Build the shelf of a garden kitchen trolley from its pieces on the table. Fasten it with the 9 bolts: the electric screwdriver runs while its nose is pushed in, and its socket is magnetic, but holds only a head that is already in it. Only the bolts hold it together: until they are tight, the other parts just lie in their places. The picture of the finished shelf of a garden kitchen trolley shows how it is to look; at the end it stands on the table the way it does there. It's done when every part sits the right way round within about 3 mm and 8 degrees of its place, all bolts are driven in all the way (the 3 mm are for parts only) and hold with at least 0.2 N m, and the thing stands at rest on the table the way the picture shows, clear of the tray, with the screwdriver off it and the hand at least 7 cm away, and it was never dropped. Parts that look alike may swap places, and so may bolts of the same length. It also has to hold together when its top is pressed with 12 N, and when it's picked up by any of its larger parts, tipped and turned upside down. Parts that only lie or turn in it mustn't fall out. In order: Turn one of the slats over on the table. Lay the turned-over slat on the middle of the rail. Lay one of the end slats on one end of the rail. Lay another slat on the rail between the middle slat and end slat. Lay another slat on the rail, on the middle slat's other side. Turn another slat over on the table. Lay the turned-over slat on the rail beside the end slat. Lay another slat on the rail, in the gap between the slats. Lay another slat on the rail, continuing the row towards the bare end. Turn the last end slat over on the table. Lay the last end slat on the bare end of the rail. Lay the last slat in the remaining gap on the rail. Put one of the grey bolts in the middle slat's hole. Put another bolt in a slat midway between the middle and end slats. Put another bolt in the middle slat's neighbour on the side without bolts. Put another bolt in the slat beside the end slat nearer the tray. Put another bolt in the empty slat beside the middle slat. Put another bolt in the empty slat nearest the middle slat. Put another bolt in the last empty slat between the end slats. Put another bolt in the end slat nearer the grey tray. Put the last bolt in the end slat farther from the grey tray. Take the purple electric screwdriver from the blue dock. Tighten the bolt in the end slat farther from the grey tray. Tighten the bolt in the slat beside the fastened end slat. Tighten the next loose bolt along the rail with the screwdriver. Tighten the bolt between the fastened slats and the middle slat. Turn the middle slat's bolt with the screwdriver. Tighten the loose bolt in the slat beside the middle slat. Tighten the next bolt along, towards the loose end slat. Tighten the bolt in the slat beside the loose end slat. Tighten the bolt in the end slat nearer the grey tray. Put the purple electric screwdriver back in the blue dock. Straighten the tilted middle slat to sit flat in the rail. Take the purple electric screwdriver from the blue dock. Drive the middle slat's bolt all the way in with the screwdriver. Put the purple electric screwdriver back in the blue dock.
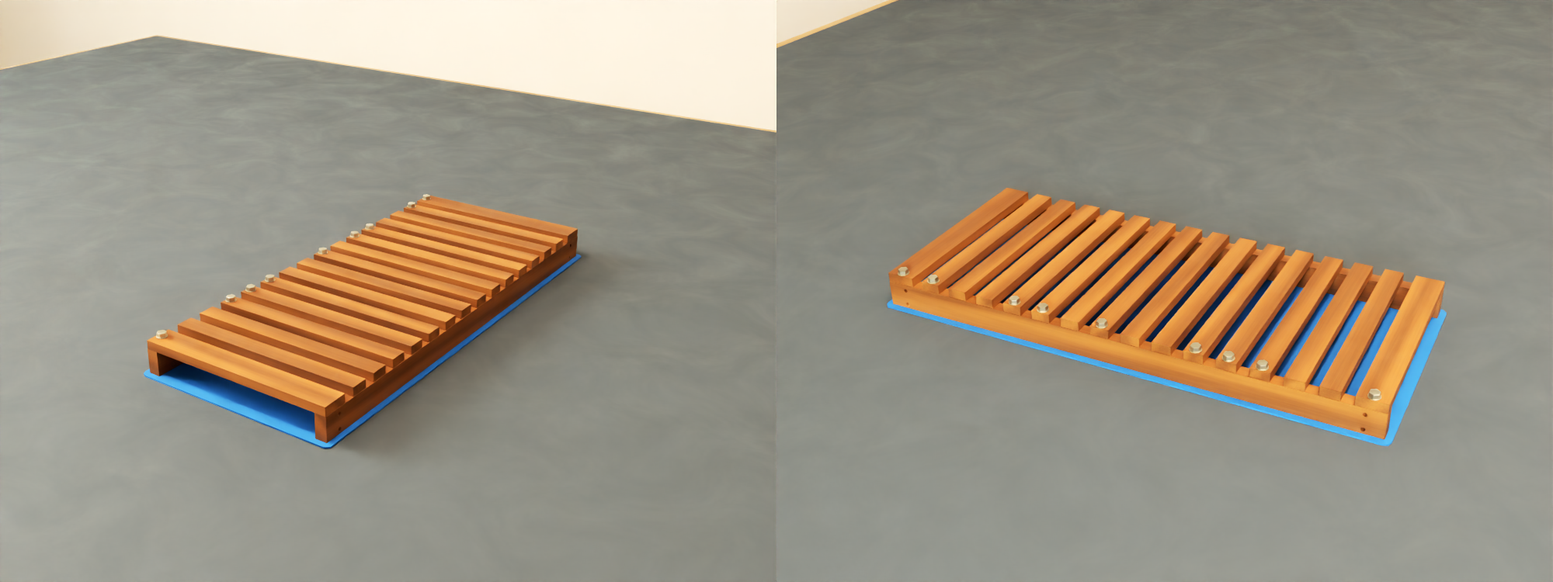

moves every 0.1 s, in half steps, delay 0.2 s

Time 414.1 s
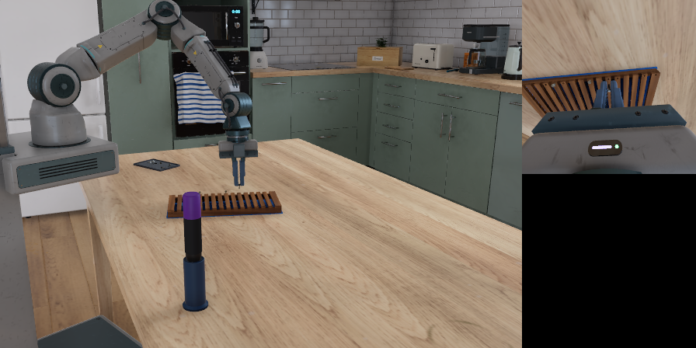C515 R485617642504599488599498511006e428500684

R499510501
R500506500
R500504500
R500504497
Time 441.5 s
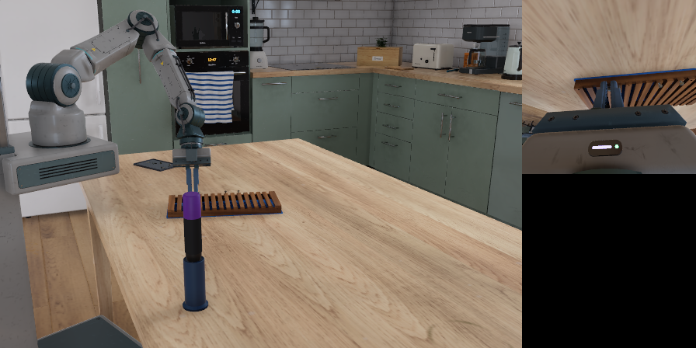C515 R451621639507589456599499512006e404507709

R494502500
hold
hold
hold
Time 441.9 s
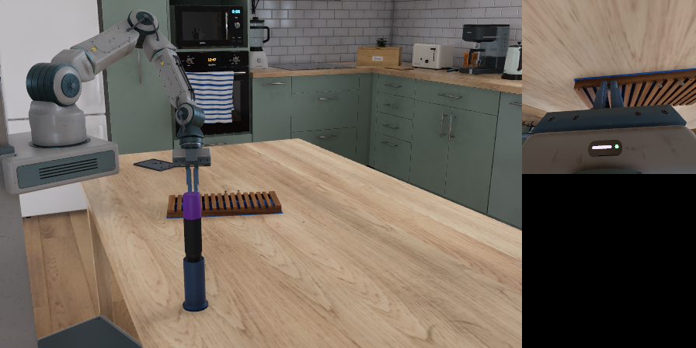C515 R451621639507590456599498512006e404506709

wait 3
R494504500503500494500
R496502499503500489500
R496500499503502491500
R496500499501502499514
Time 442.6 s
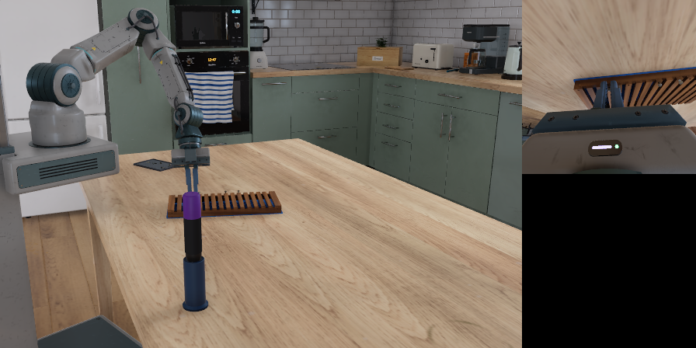C515 R451621639512589457599493513006e405503707

R496500499500500500504
hold
hold
hold
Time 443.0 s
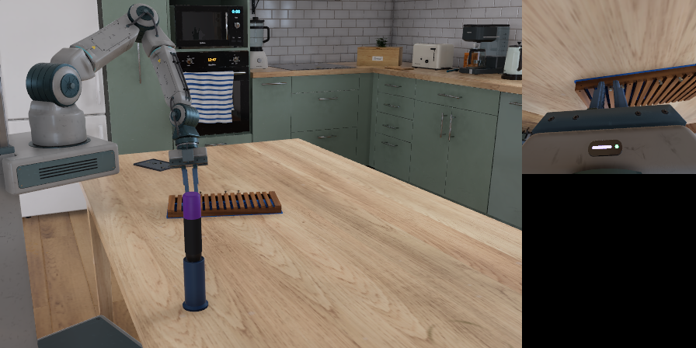C515 R450621639513589457599492513010e405501706

R501498501
hold
hold
hold
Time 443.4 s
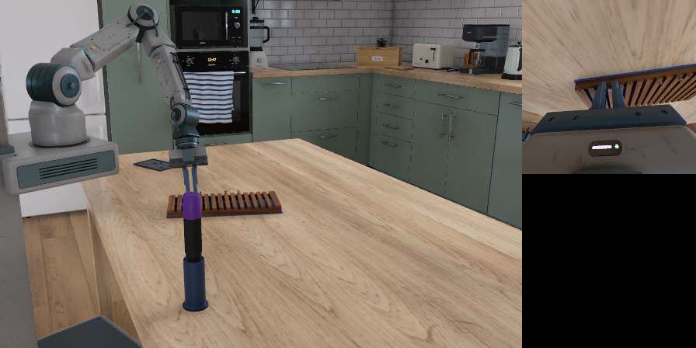C515 R450621639513589457599492512010e405501706

hold
hold
hold
hold
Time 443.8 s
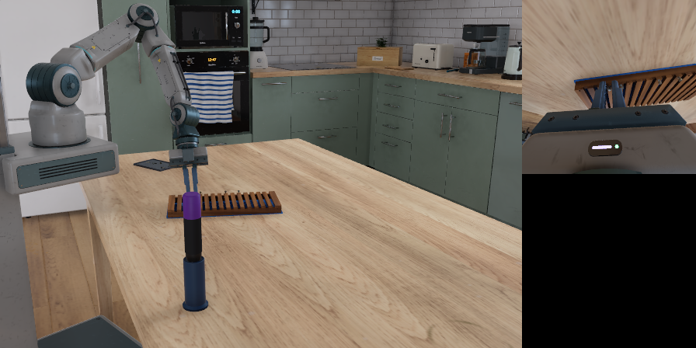C515 R450621639513589457599492512010e405501706

hold
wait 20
R500498500
R500494500
R501486501
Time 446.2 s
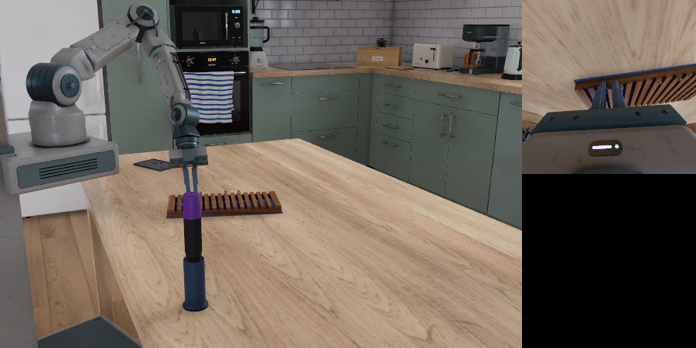C515 R450621639513589457599492512010e405501706

R502476507501498501500
R502468516507496501500
R505462535514492502500
R506462555520486505500
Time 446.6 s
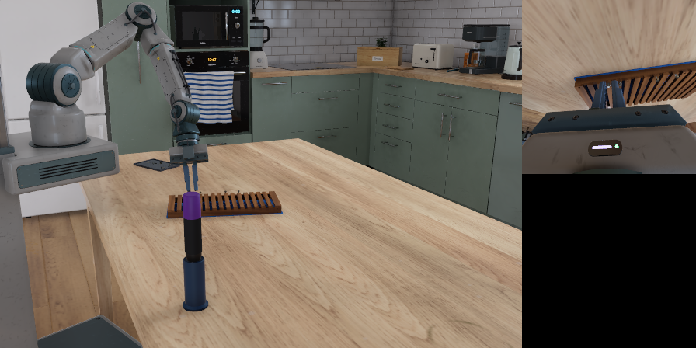C515 R451617640513590458599492513010e402498706

R503468578527480506500
R501474592533474509500
R495476598536474512500e496438446
R488476599536472515504
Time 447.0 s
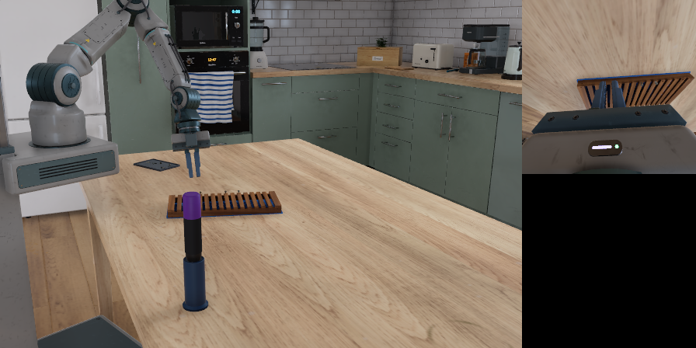C515 R452610653514596475597492524010e399483696

R479482601534472516500
R470486598533472518500
R460490594533472520497
R451494592533472520500
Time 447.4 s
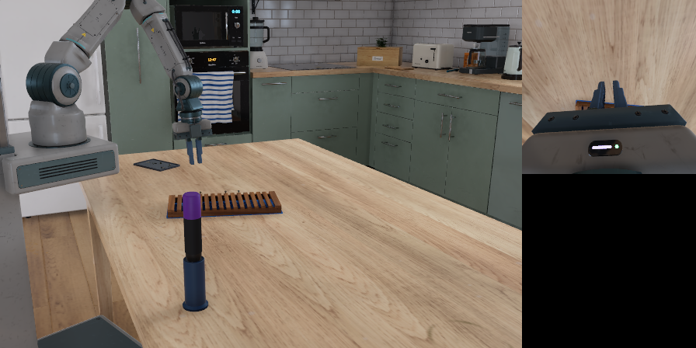C515 R449606674506600502591494541014e398474687

R443500586533472523500
R436504582532472525500e521510495
R433510580528472526500
R433514580526472528500
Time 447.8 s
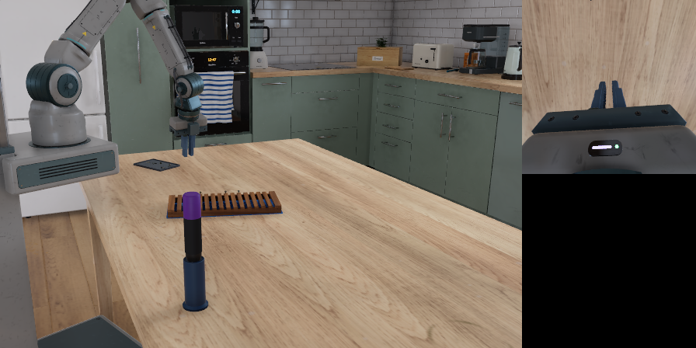C515 R438605694488596525581495558011e402473683

R435518577526474528500
R435520577525474529500
R438522579521474528500
R443524584519476526500
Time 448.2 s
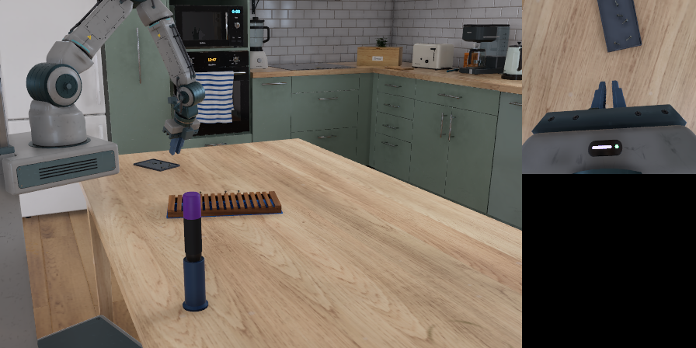C515 R424608710464585538569497573011e408480687

R448524586516478526500e519564543
R451524589515480525500
R454526589512482522500
R460526583510484521500
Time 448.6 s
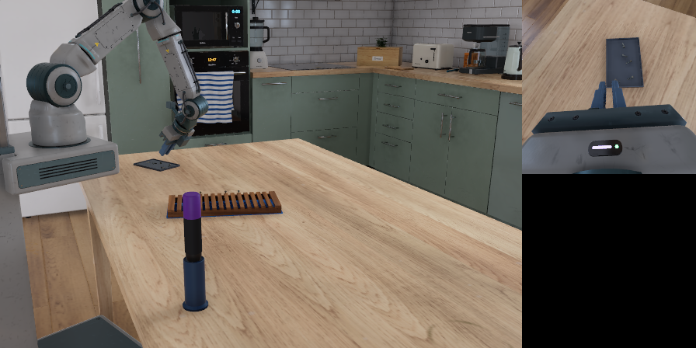C515 R413612729442571539555499583011e412493695

R469526567509486517500
R477524550506490511500
R488518530503496506500
R496512513503498503500
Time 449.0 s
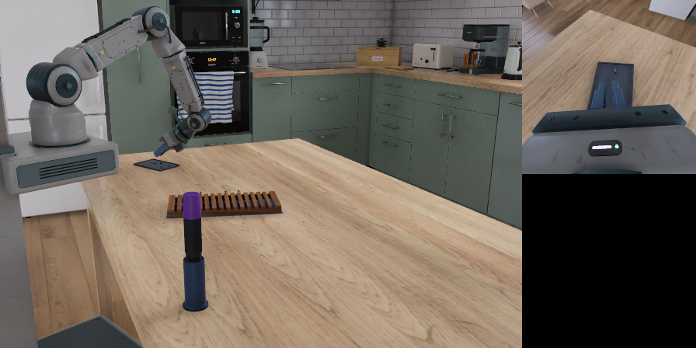C515 R405618745428560536545500589011e414506702

R502506504501500501500
hold
R500500500
hold
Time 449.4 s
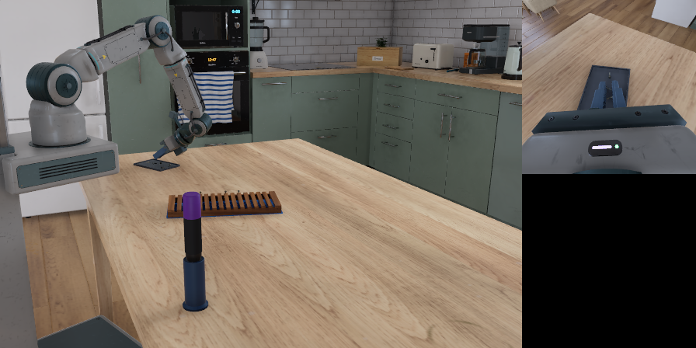C515 R404620748426558536544500590011e414509703

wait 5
R494502503
R485506507
R471508513500502500500
R464510518
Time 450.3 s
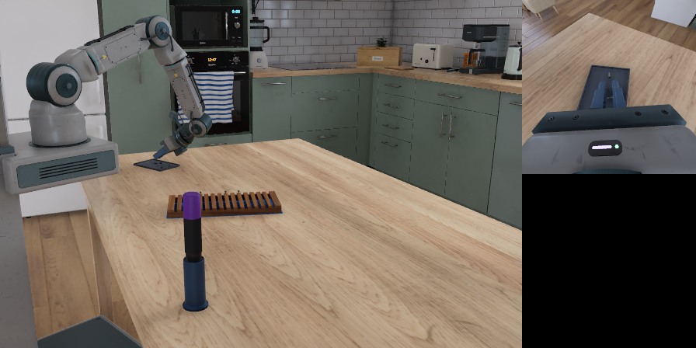C515 R403621748427558536544500590011e414509703

R465512516e481504515
R473514513
R485514507
R494512503
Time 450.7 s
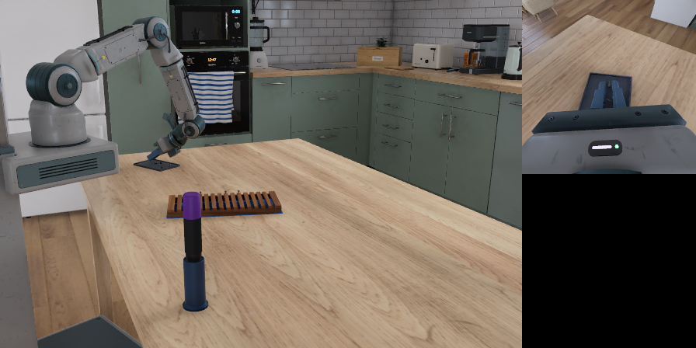C515 R396623752427558536544500590011e411510706

R500510500500502500500
R500506500
R499504499
hold
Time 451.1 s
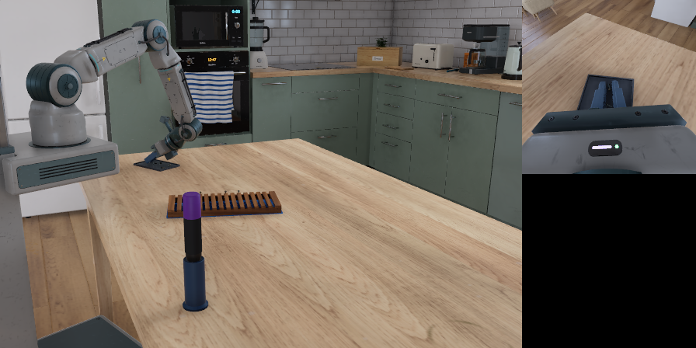C515 R395625753427558537545500589011e411511706

hold
hold
hold
R501504499500500500489
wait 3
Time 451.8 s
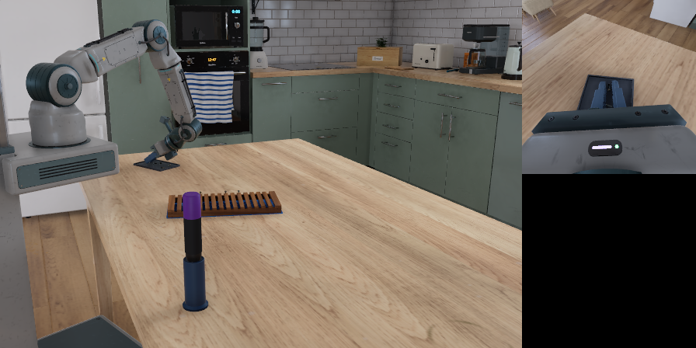C515 R395625753427557538545499589006e411512706

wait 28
R500500500
R500494500
R503484494500500497500
R507472487498502496500
R515466473497504494500
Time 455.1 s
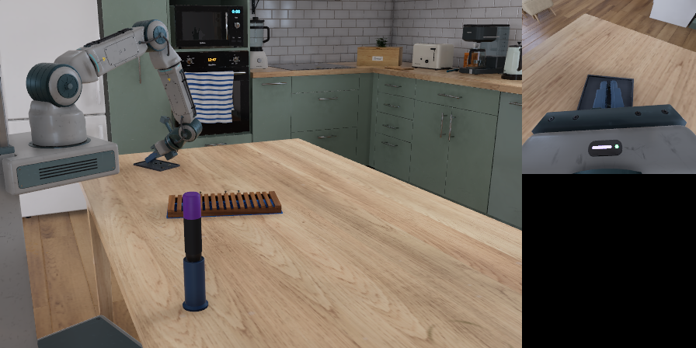C515 R395624753427558537545500589006e411510706

R524464457496506493500
R535468437496510490500
R540472423493514487500
R549476414491516486500e499444463
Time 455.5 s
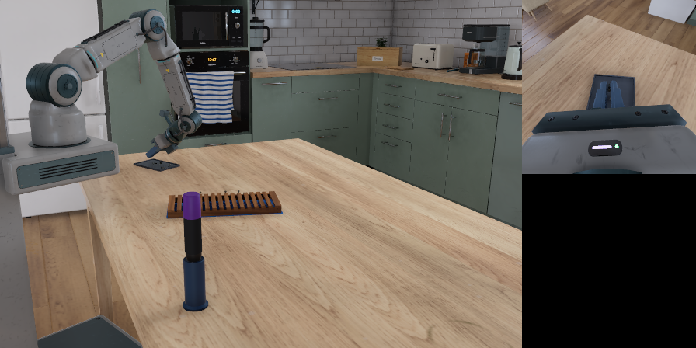C515 R399617745432562539549499587006e411499700

R553474412490516485500
R559476415488518483500
R562474418487520485500
R563476419485520483500
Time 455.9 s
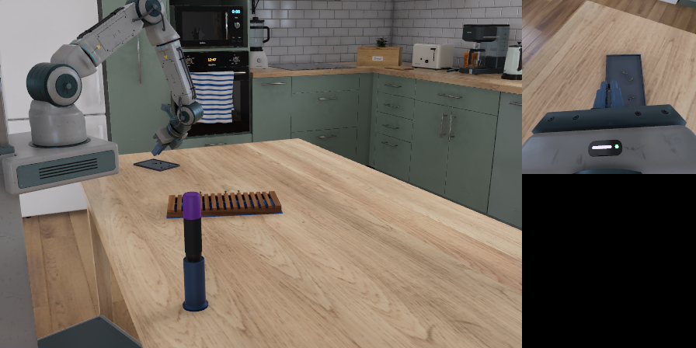C515 R409612727444571542559499581006e411487692

R563480422484520482500
R563482428483522481500
R568482429481524482500e482468478
R570484429480524484500
